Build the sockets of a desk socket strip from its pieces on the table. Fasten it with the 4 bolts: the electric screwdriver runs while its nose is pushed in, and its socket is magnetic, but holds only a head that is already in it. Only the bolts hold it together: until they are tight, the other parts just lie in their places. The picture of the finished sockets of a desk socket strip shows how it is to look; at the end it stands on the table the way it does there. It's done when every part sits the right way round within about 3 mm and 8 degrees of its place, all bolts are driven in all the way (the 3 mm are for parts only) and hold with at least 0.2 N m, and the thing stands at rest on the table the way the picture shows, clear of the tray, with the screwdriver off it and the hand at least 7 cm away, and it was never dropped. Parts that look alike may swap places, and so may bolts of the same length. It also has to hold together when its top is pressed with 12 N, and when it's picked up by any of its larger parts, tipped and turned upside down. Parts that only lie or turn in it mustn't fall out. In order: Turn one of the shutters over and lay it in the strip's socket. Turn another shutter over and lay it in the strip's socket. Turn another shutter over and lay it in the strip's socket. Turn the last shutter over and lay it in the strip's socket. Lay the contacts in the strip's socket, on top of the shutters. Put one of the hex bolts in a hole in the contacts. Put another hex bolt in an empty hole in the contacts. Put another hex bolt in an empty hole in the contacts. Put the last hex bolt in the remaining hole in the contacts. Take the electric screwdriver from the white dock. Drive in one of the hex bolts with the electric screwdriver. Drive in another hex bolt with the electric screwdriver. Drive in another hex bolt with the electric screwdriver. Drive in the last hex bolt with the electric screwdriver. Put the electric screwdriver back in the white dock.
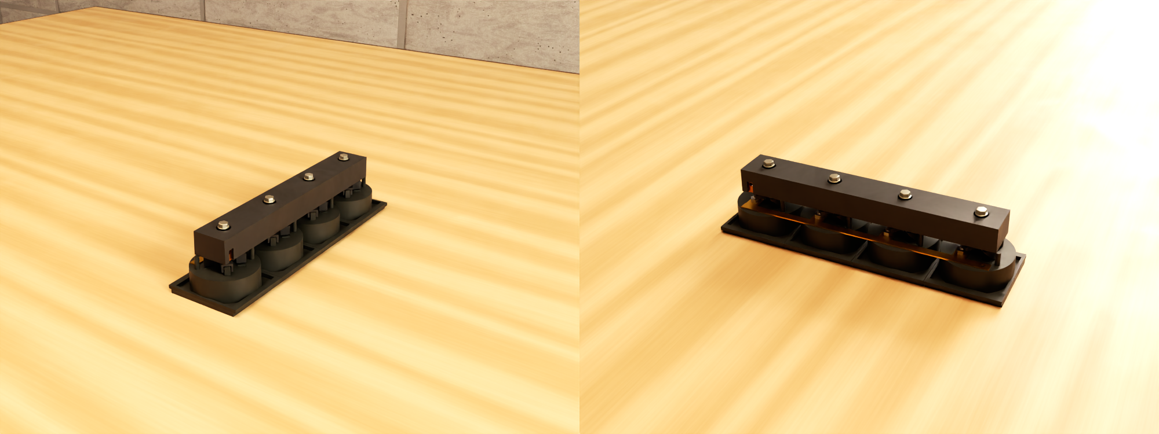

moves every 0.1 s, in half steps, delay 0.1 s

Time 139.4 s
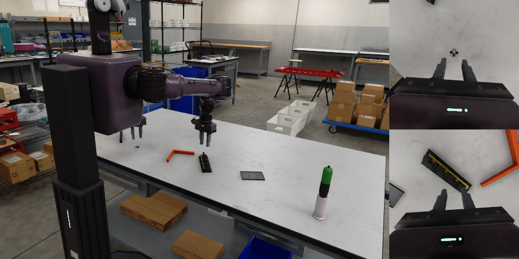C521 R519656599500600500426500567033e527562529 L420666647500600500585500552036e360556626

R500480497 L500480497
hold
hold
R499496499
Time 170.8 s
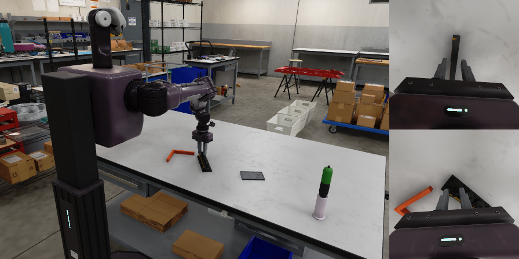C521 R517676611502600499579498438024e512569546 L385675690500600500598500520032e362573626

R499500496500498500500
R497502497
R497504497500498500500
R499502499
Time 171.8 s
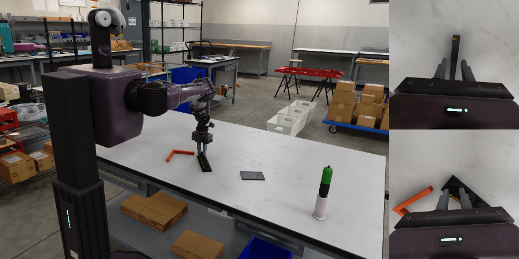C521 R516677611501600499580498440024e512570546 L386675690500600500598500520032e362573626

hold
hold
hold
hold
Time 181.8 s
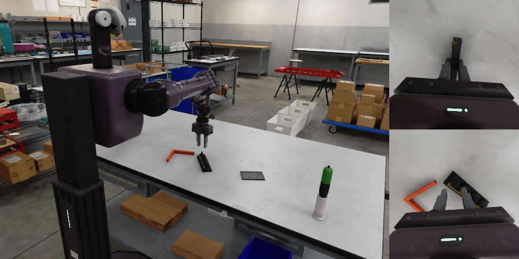C521 R516665611501600499580498440033e514562544 L385682690500600500598500520017e366577625

L500496494
L500494494
L499488496
L497474494
L499460496
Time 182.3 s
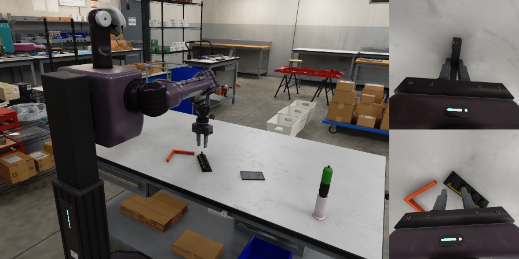C521 R516665611501600499580498440033e514562544 L385681690500600500598500520017e364576625

L499448496
L499442493
L499450493
L499464496
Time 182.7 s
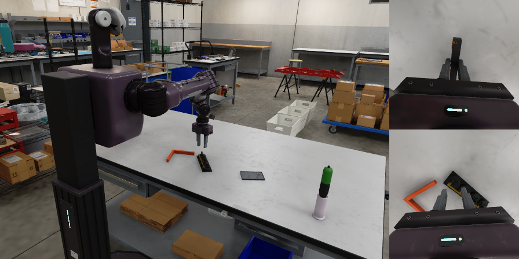C521 R516665611501600499580498440033e514562544 L385672690500600500598500520017e360570625

L500478497
hold
hold
hold
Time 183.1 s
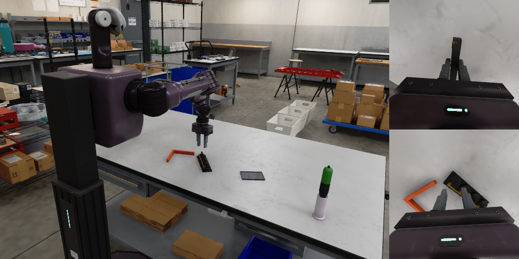C521 R516665611501600499580498440033e514562544 L385667690500600500598500520017e359568625

hold
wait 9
B500492500
B500477500
B500462500
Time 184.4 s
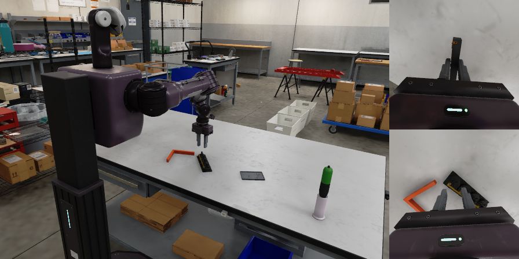C521 R517665610502600498580498440033e518562541 L386668689500600499598500520017e363568623

B500453500
B500452499
B500459499
L490504501500500500500 B500473500
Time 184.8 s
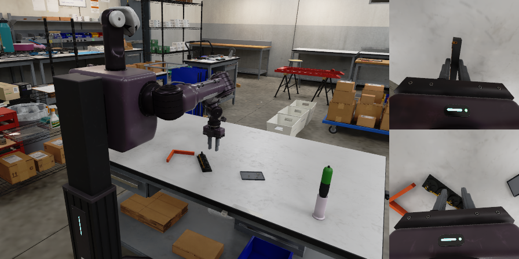C521 R534665599501600499580499440033e531562532 L403666678499600500598500520017e375567614

hold
hold
hold
hold
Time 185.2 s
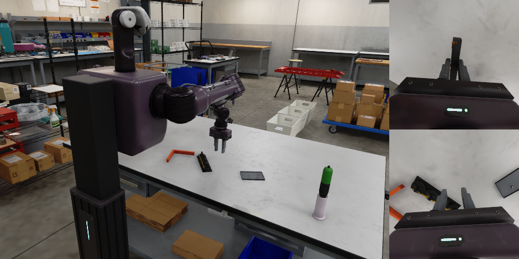C521 R538665596502600499580498440033e536562529 L407667675500600500598500520017e381568610

hold
hold
hold
L499498496
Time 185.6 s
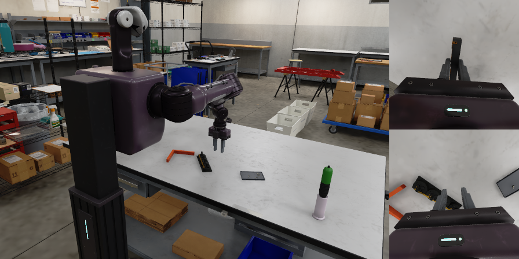C521 R539665596501600499580498440033e537562529 L407667675499600500598501520017e381568610

hold
hold
hold
hold
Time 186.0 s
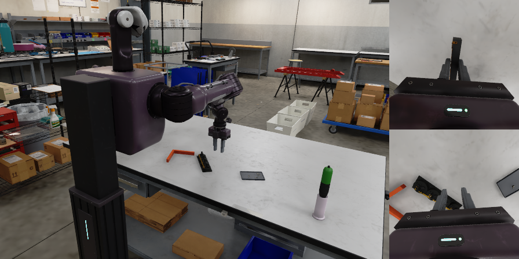C521 R538665596502600499580498440033e536562529 L407667675500600500598500520017e381568610

hold
hold
hold
hold
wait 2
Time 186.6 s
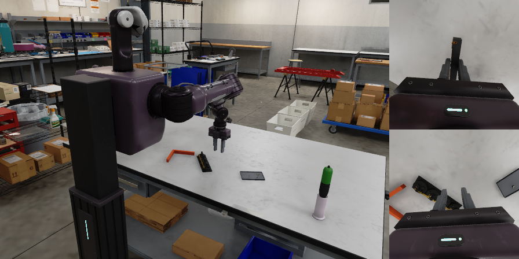C521 R538665596501600499580498440033e536562529 L407667675499600500598501520017e381568610

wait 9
R497498497501500501503 L503496492
R490494495500498503500 L509494483499502496500
R480490494501494504500 L522492471499504490500
R468484492502490509500 L534488455498506483500
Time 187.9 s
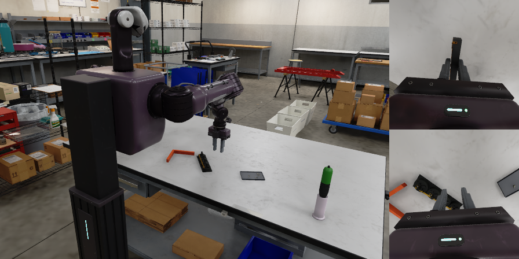C521 R536664596499600499581500442033e537561528 L410666672503600500598497519017e378567610

R457480488504490513500 L549484438498508477500
R447476489504488516500 L562480426497508473500
R442474491505484517500 L570478419496510469500
R442472491505484517500 L573480417497510467500
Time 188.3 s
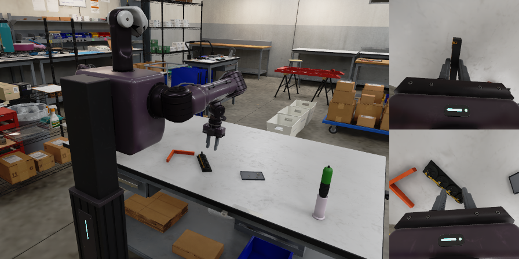C521 R526660595490600501585509449036e540559525 L421663660519598498597481513017e367566606

R441472489505484517500 L571482415497510467500
R440470490506484519500 L571480415497510467500
R440470491506486519500 L571478415498510469500e468504480
R441472489508486517500 L573478417500510467500
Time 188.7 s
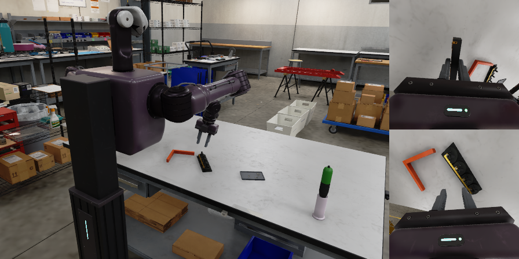C521 R511653593475597504589524461036e543557521 L438659639544589493590456506017e353568599

R440472488508484517500 L571478418500510467500
R440472488508484517500 L570480416500510467500
R440472490508486517500 L573480417500508467500
R441470492508486517500 L573480417500508467500
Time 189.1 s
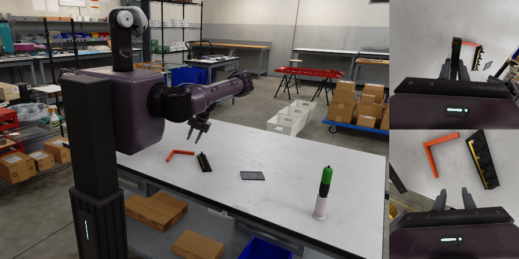C521 R500648591464593506589536472036e545557519 L452655624562578490578438500017e349570596

R445474491509486516500 L573478419501508466500
R449482492509488513500 L570478422503506468500e508512506
R458490493507492510500e499506501 L565482423504506469500
R468502494504494507500 L561488433502506473500
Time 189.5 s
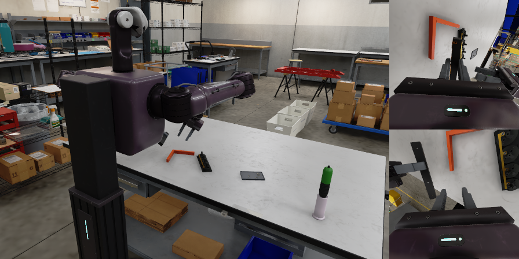C521 R487643590453588508586548484036e547558517 L470650605580559487559419495017e349573596

R475512496503496506500 L554498447501504480500
R479520498 L548506464502502487500
R487518498 L536508477502502493500
R493514498 L523508487
